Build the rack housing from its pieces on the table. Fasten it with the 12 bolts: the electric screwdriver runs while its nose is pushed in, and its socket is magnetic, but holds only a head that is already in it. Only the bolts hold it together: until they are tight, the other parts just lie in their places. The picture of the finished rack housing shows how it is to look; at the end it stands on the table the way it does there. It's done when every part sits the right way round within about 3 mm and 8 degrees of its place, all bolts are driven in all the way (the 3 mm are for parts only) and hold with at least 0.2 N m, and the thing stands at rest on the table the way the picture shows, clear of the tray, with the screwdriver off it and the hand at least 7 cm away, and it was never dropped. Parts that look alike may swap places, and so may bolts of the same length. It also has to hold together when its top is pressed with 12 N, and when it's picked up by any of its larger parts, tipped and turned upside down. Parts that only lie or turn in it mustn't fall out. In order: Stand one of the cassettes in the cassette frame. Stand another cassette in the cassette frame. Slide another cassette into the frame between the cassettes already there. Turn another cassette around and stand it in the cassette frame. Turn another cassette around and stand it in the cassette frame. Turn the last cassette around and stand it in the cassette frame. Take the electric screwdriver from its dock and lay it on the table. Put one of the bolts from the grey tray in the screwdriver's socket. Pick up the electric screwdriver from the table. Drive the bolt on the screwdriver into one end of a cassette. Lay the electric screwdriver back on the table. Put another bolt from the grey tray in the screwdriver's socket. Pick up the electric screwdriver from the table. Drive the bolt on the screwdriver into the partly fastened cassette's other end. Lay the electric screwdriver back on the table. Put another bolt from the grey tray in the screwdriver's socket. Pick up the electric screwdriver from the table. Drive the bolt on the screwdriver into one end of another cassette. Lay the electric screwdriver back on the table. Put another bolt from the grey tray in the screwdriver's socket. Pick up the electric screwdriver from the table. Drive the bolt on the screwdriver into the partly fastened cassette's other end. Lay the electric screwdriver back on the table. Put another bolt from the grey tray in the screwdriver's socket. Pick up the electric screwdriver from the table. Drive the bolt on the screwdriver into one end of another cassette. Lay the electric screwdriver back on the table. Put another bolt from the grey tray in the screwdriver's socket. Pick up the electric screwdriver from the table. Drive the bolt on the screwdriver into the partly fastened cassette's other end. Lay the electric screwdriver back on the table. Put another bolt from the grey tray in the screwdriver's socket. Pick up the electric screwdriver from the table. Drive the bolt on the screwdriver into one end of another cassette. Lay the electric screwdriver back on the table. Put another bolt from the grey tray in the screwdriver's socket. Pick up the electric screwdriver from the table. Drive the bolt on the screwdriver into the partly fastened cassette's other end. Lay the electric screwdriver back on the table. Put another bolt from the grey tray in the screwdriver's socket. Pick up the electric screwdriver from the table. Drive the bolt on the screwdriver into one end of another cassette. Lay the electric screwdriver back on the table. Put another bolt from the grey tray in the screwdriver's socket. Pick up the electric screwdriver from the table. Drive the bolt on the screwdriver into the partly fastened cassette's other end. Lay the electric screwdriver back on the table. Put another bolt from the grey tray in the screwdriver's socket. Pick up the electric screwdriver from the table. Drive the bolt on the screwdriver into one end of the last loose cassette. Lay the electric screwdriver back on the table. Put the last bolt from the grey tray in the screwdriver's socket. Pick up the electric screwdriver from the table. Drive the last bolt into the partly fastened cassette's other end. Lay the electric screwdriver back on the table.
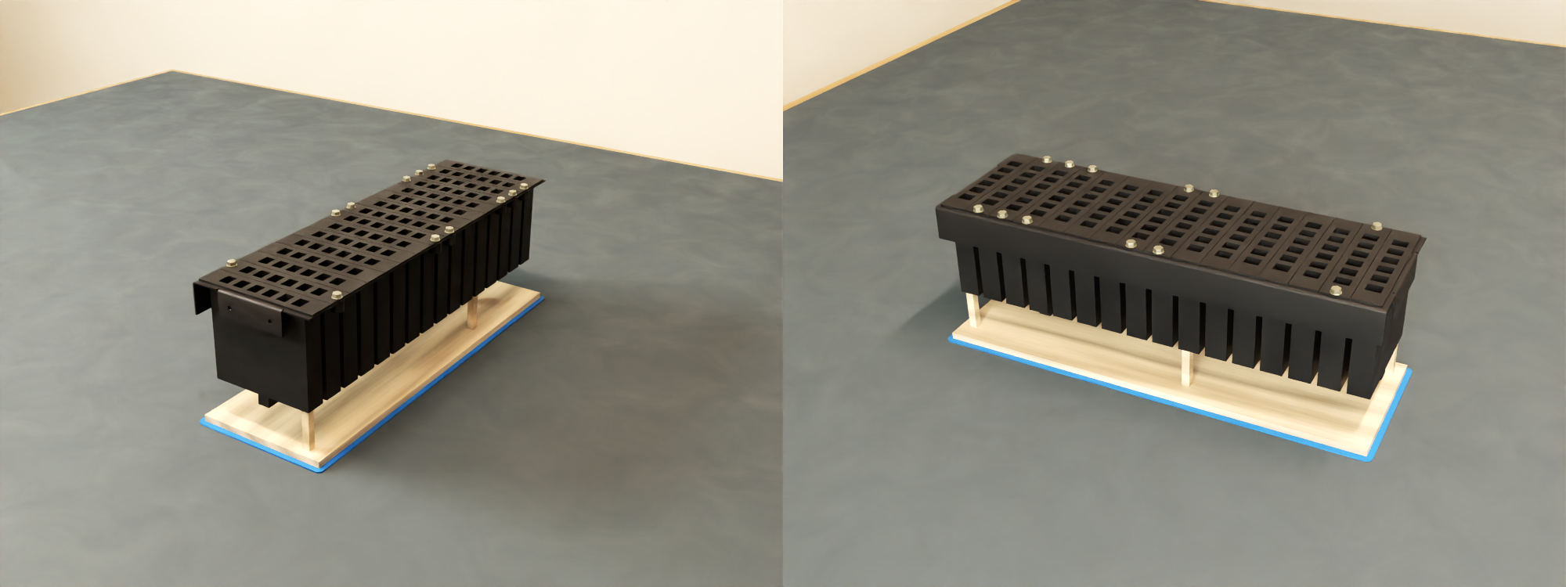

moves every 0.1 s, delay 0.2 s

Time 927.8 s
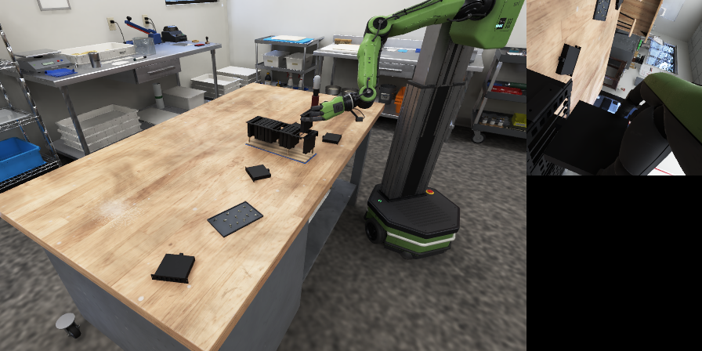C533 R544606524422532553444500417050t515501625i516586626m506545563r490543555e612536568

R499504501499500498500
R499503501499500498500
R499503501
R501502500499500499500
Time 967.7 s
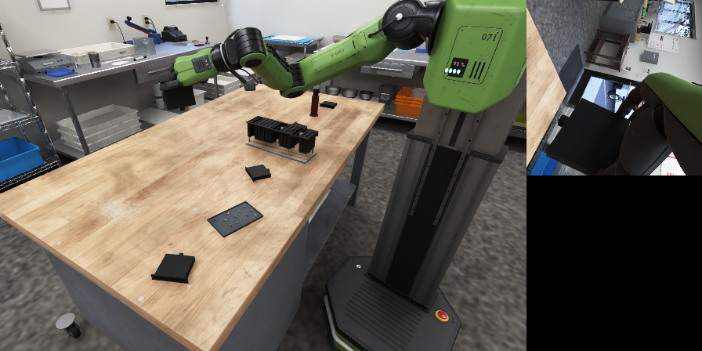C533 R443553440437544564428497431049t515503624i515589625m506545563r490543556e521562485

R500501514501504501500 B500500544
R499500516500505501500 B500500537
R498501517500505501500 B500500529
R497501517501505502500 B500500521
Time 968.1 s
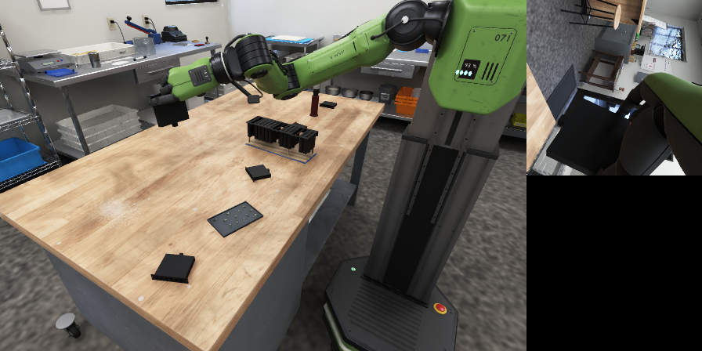C533 R445553416430543557436497423049t515503624i515589625m506545563r490543556e515558471

R497501518501505502500 B500500513
R497501518501506502500
R497502516501506501500 B496500501
R497501513500504501500 B490500499
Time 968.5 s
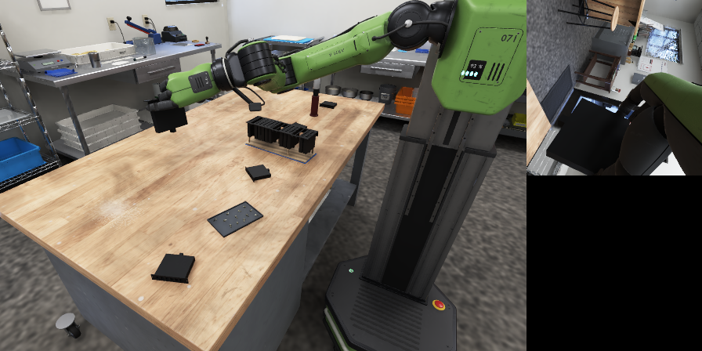C533 R445554411429540558435496424049t515503624i515589625m506545563r490543556e512553470

R499500509500503501500 B483500500
R501499506 B476500500
B469500500
B463500500
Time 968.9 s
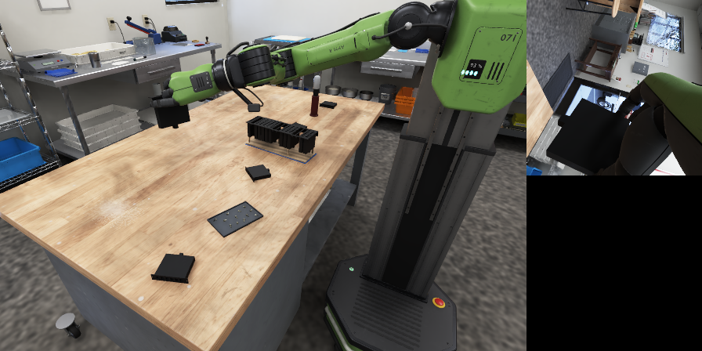C533 R446555419433538563431496428049t515503624i515589625m506545563r490543556e514548476

B458500501
R501499500 B453500501
B447500501
B442500501
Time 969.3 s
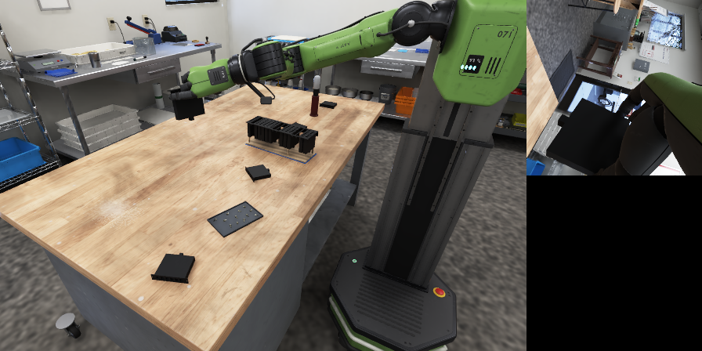C533 R454555433433539563430496428049t515503624i515589625m506545563r490543556e521548490

B438500501
B435500502
R501499500 B432500502
R501499499 B430500502
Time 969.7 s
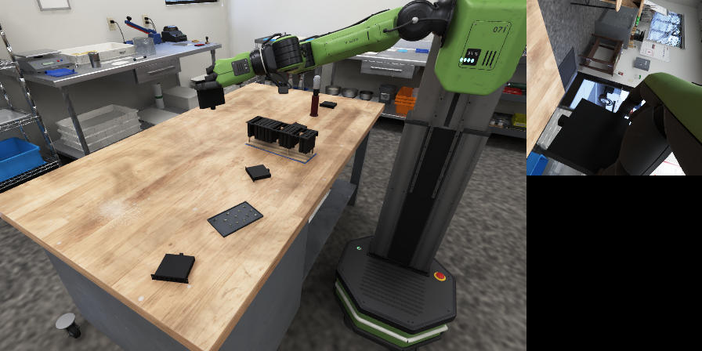C533 R465555454433539563431496428049t515503624i515589625m506545563r490543556e533549511

B428500501
B428500501
B427500502
B427500502
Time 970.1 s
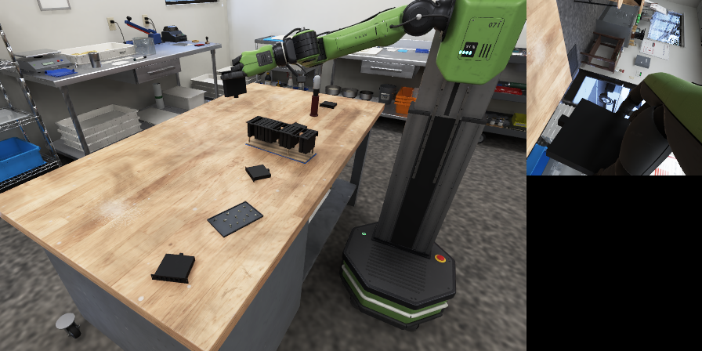C533 R480555479432539562431496428049t515503624i515589625m506545563r490543556e547549536

B428500502
B430500501
B432500501
B435500501
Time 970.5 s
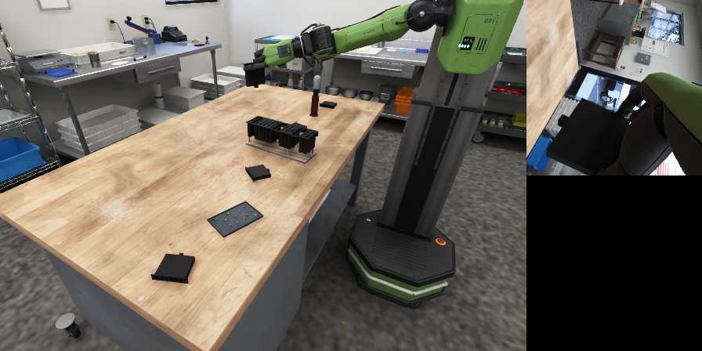C533 R495554506432539562431496427049t515503624i515589625m506545563r490543556e562549564

B438500502
B442500501
B447500501
R500500500 B452500501
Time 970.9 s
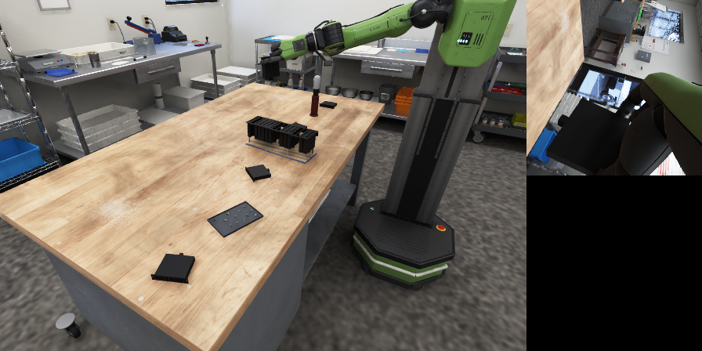C533 R509554531432539562432496427049t515503624i515589625m506545563r490543556e575549588

Rt501531498 B457500501
B463500501
Rt501532497 B469500501
B475500501
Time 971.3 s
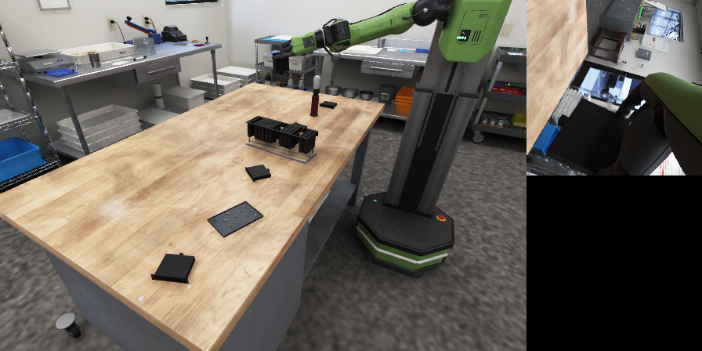C533 R519555549432539562432496427049t515503624i515589625m506545563r490543556e585548607

R499500499 B482500500
B489500500
B496500501
R501500495500499500500 B499500511
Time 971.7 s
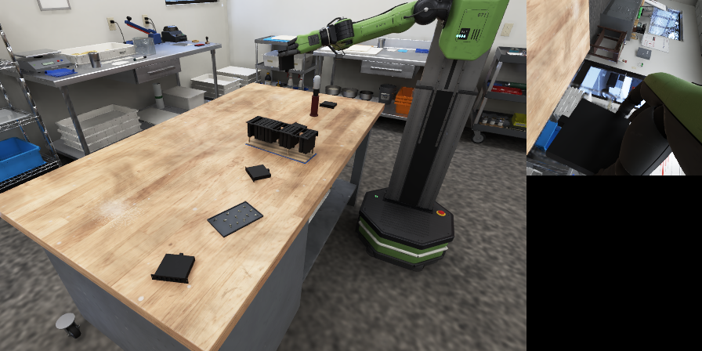C533 R524554559431539562432496427049t515503624i515589625m506545563r490543556e590548617

R503499486500496499500 B500500527
R507497475499492497500 B500500544
R510496470499491497500 B500500551
R508497477499493498500 B500500548
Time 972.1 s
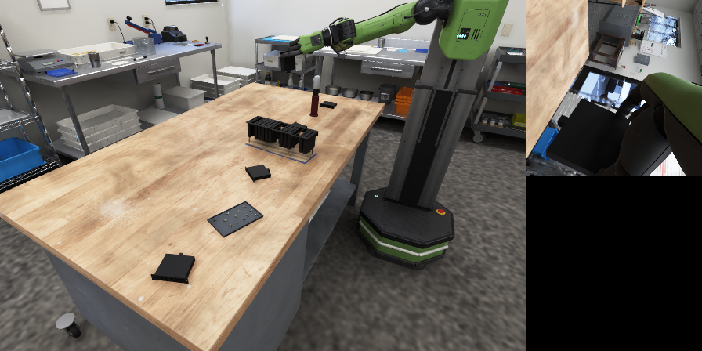C533 R526554551428539557437496423049t515503624i515589625m506545563r490543556e590550612

R503498494500498500500 B500500534
R495500514501504502500 B500500515
R489502527500508503500
R488503528500509503500
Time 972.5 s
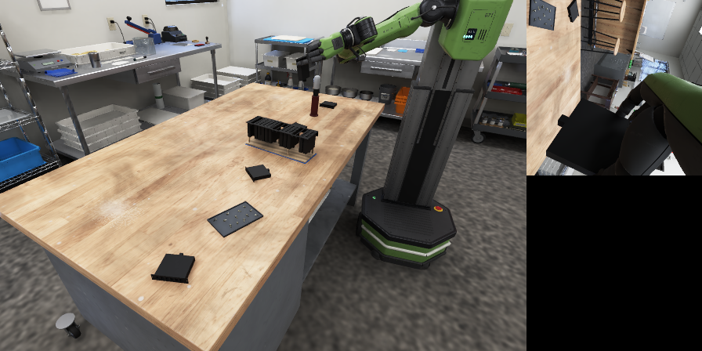C533 R536554517418542539455497411049t515503624i515589625m506545563r490543556e589556589

R492502517500506502500
R497501507501503501500
hold
hold
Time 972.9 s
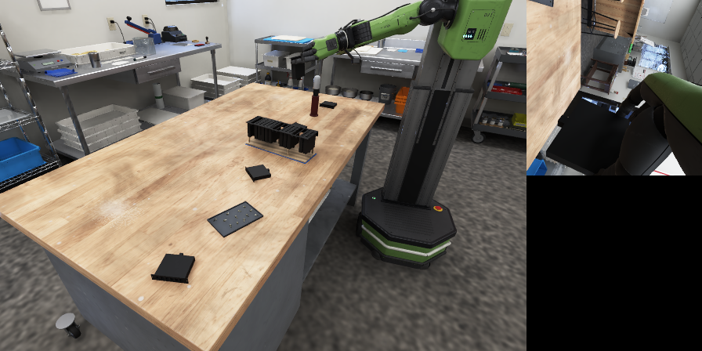C533 R532554527421539548447496416049t515503624i515589625m506545563r490543556e587549596

hold
hold
hold
hold
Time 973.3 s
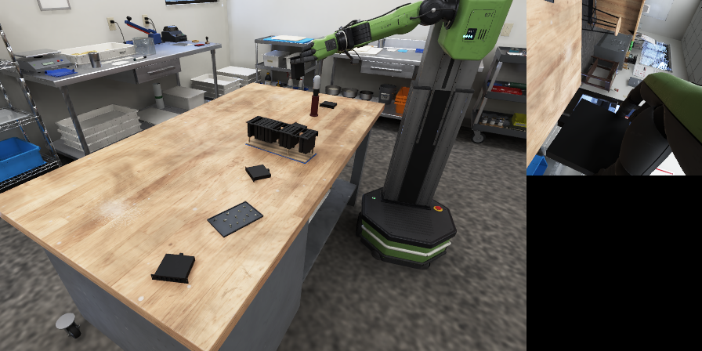C533 R532555528422538549446496416049t515503624i515589625m506545563r490543556e587548596

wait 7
R501497500
R501484499500501501500
R502472498500501502500
R502472499
